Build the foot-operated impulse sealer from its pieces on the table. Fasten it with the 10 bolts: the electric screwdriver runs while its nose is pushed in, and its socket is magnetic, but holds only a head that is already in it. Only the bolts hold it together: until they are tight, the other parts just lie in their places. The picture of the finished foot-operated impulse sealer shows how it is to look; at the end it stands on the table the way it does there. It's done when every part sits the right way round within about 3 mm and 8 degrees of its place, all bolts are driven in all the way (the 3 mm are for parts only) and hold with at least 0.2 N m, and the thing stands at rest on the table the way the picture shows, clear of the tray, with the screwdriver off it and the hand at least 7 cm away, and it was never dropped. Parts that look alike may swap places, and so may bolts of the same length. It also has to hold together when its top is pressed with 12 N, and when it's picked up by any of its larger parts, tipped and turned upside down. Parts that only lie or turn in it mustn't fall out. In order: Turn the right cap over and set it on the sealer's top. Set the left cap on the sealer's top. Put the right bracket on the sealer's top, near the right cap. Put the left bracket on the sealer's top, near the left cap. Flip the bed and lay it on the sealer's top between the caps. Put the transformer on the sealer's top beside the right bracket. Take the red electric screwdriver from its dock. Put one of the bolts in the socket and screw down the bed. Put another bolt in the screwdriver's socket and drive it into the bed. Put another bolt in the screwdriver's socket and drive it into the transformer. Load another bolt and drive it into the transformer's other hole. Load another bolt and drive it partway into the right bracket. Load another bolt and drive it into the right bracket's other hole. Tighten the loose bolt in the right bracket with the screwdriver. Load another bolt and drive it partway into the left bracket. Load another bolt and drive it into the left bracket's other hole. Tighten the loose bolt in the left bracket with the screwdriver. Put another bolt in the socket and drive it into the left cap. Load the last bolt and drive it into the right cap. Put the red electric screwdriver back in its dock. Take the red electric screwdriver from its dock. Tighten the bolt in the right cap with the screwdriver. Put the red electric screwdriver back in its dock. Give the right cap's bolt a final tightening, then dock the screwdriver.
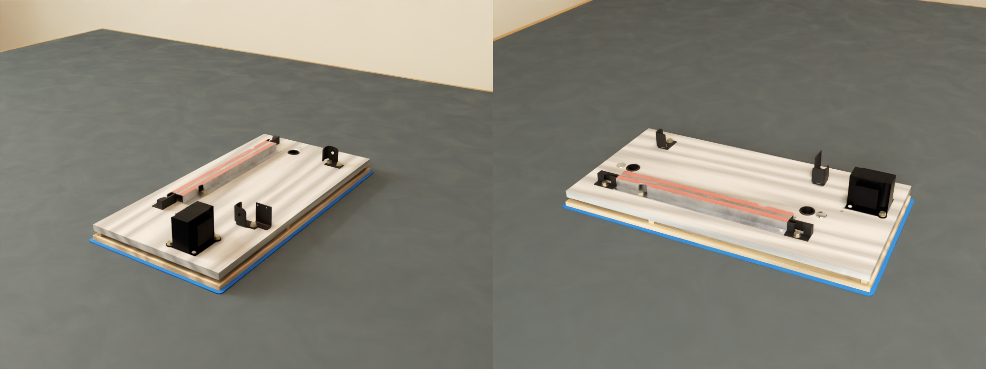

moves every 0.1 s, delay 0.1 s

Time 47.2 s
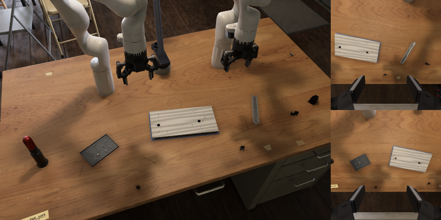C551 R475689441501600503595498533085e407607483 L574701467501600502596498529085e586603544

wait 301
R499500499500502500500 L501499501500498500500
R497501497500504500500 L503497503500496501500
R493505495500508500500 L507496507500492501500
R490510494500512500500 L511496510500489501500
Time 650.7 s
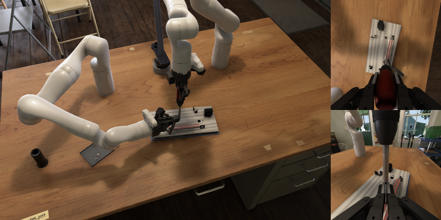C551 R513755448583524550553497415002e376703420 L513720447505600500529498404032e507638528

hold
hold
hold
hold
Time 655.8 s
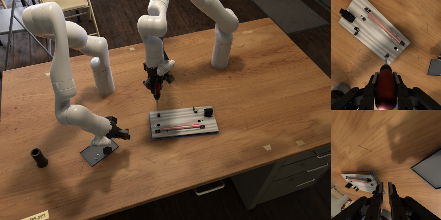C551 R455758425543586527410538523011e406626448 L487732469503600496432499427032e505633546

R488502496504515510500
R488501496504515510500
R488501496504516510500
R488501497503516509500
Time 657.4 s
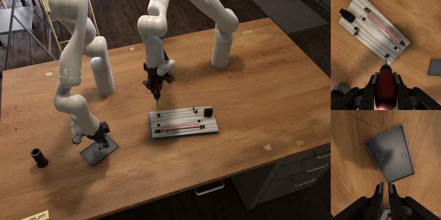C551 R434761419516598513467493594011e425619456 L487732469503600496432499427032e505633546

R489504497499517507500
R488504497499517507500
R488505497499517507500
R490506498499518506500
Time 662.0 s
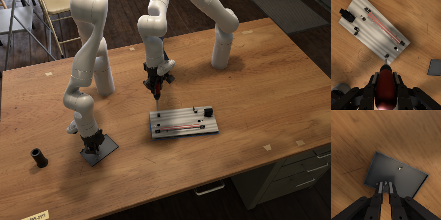C551 R424769416499600502536498593011e440622455 L487732469503600496432499427032e505632546

hold
hold
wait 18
R500501500500501500500 L501501500
R500502500500502500500 L502505499e496504500
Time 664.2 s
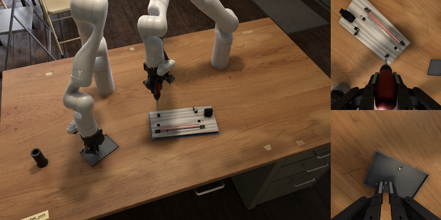C551 R424769416499600502536498593011e440622455 L487732469503600496432499427032e505632546

R501504500500503500500 L502509498
R501507500500503500500 L502511499
R501509501500503500500 L502510499
R500509501 L501508500
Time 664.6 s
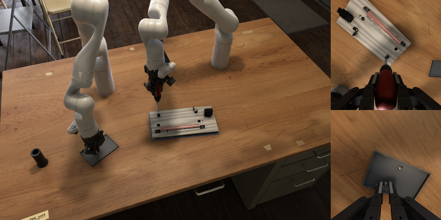C551 R424770416499600502540498592011e441623454 L488735469503600496432499427032e504634545

R500507500500501500500 L500504499
R500505500500501500500 L500502499
R500503499 L501501499
L501500501
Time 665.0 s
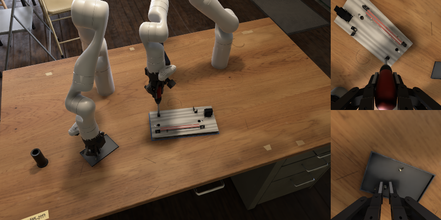C551 R424773416499600503542498591011e441624451 L488738469503600496432499427032e503635545

R500501500
R500500500500500500489 L499499501
L498499500
R500500500 L498500499
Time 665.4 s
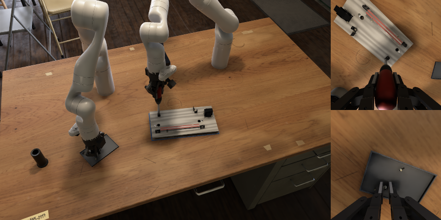C551 R424774416499600503542498591011e441625451 L488738469503600496432499427032e503635545

L499500498
L501500498
L503499499
L502499501
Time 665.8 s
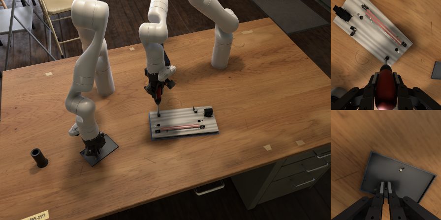C551 R424774416499600503542498591006e441625451 L488739468503600496432499427032e503635544

hold
L499499502
L499499501
L499499500
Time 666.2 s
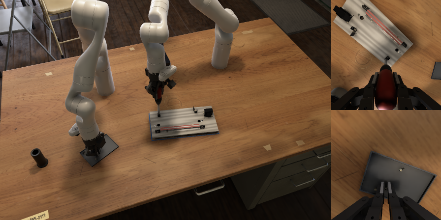C551 R424774416499600503542498591006e441625451 L488739469503600496432499427032e503635545

hold
L500500499
hold
L501500500
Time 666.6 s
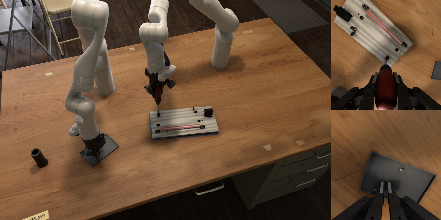C551 R424774416499600503542498591006e441625451 L488739469503600496432499427032e503635545

hold
hold
hold
hold
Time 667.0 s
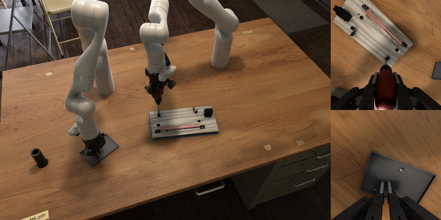C551 R424774416499600503542498591006e441625451 L488739469503600496432499427032e503635545

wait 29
R500499501 L500499499
R500498502 L500500499
R500499502 L501500500
R500500502 L500501502
R500501502 L498500502
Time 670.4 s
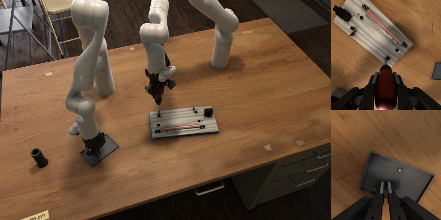C551 R424773417499600503542498591006e441624451 L488739469503600496432499427032e503635545

R499501502 L497500501
L498500499
R500500500500500500514 L500500498
R500500499500500500505 L501500498
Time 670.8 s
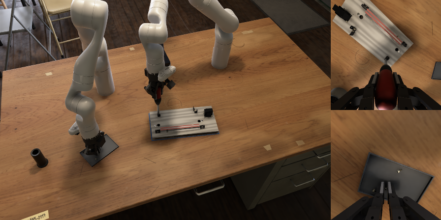C551 R424774418499600503542498591006e440624451 L487739469503600496432499427032e503635545

L502500499
L502500501
R500499500 L501500502
R500497500 L499499502
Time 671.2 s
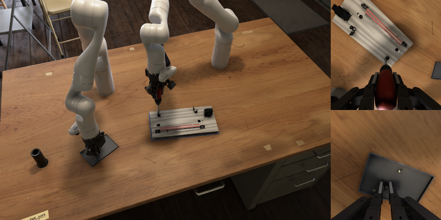C551 R424774417499600503542498591011e440624451 L488739469502600496432498427032e503635544

R501495499
R504494498 L499500499
R506494497
R507494497500500500503 L500501499
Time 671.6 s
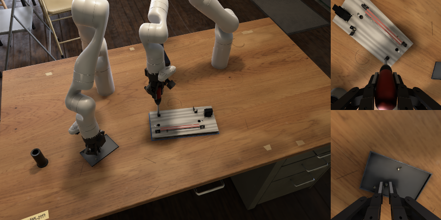C551 R425772417499600503542498591011e441623453 L488739469503600496432499427032e503635545

R507496497 L501502500
R506498497 L500503500
R503500498500500500495 L500505500
L500506500
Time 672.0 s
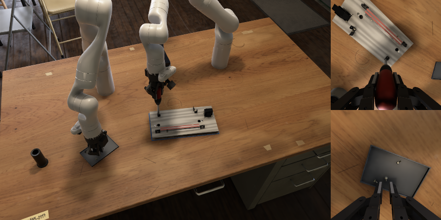C551 R427770416499600503542498591014e443623454 L488740469503600496432499427032e503635544

hold
R500500500500500500504 L500505500
hold
hold
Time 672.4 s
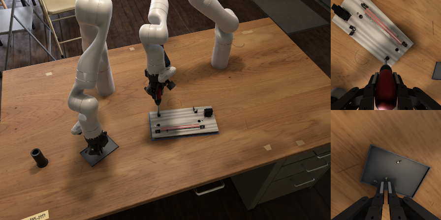C551 R427770416499600503542498591009e443623454 L488740469503600496432499427032e503636544

hold
hold
hold
hold
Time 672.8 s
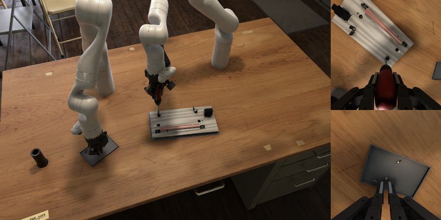C551 R427770416499600503542498591008e443623454 L488740469503600496432499427032e503636544

hold
hold
L500503500
hold
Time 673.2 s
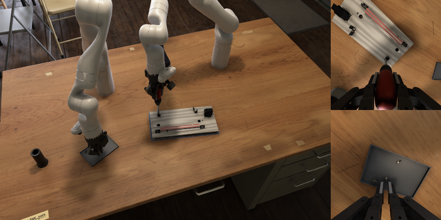C551 R427770416499600503542498591008e443623454 L488740469503600496432499427032e503636544

L501501500
L500499500
L500499500
hold
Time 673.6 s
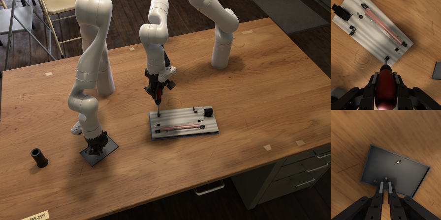C551 R427770416499600503542498591008e443623454 L488740469503600496432499427032e503635544

hold
hold
hold
hold
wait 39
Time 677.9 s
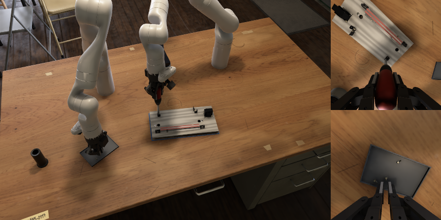C551 R427770416499600503542498591008e443623454 L488740469503600496432499427032e503635544

hold
hold
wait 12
R500501500 L500499500
R500503500 L500498500
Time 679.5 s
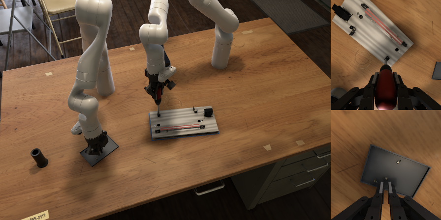C551 R427770416499600503542498591008e443623454 L488740469503600496432499427032e503635544

R500505500500501500500 L500494501
R500507500 L500490501
R500507501500501500500 L500487500
R500507501 L500489500
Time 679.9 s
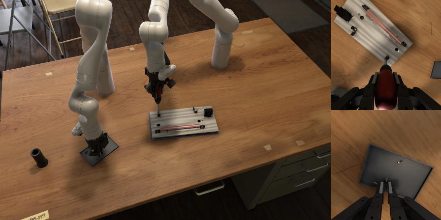C551 R427773415499600503543498590008e443624452 L488737469503600496432499427032e504634545

R500504500 L500490500
R500503500 L500492500
L500495500
Le497502501
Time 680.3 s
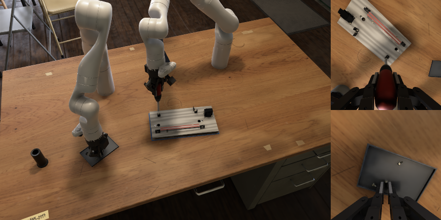C551 R427774416499600503543498590008e443625451 L488734469503600496432499427032e505633545

hold
R501501500500500500495
hold
hold
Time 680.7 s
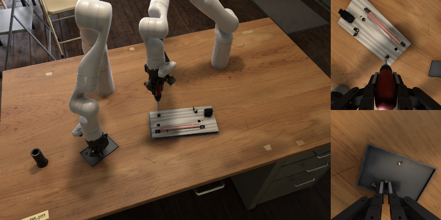C551 R427774416499600503543498590004e443625451 L488734469503600496432499427032e504634546

hold
hold
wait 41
R500500500 L500497499500501500500
R500498500 L501492499500502500500
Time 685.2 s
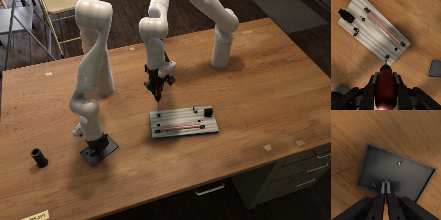C551 R428774416499600503543498590002e443625451 L488734469503600496432499427032e504634546

R501495500500499500500 L504484497500503500500
R501491500500497499500 L508476494500504500500
R502489500501493498500 L514470490500506500500
R502488500502489497500 L520468486500508500500
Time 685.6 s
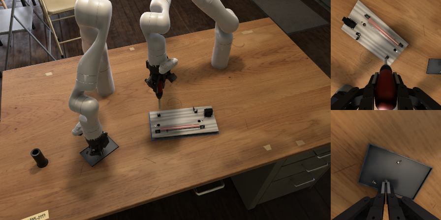C551 R428772416499600503540498591002e443624452 L490726467503600496428499430032e507631545

R505487501502486496500 L525470482500508500500
R506488502502484495500 L528477479500508500500
R509490503502483495500 L528485478500507500500
R510491504502482495500 L526492479500506500500e509500482
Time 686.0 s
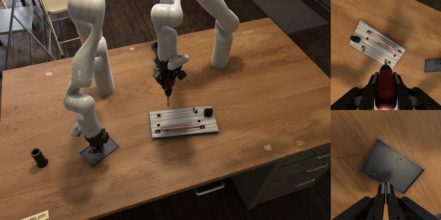C551 R430767417505600506519493598002e438621455 L501715460502600495420499440032e515626539

R511492504502482494500 L521497482500505500500
R511493505501483494500 L516502487500504500500
R512494505501483493500 L512503491500503500500
R512494505501482493500 L509502494500502500500
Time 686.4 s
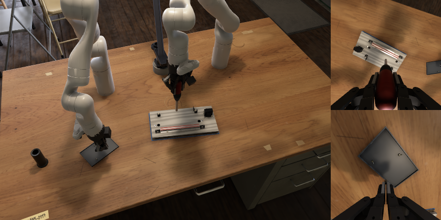C551 R435763419511599510492491599002e433620456 L509715453502600496416499446032e518626532

R512495505500483493500 L505500497
R513495504500483493500
R512495504500483493500
R512496504499483492500e484501497
